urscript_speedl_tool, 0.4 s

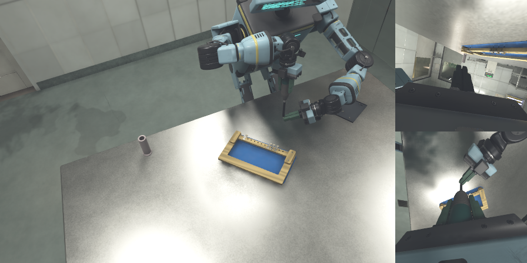R 269 935 1027, 0 99 -14, 76 -9 -64, 36. L 282 1101 1004, -94 33 2, -3 0 -100, 2. Base. Camera 1197, -9 75 66, 99 12 0

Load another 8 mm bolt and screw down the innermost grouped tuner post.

speedl(in_tool([-0.038, 0.033, 0.000, 0.22, 0.22, 0.48]), a=5) # right
rq_move(255) # right
speedl(in_tool([0.000, 0.000, 0.000, 0.00, 0.00, 0.00]), a=5) # left
rq_move(255) # left
set_base([0.000, 0.000, 0.000])
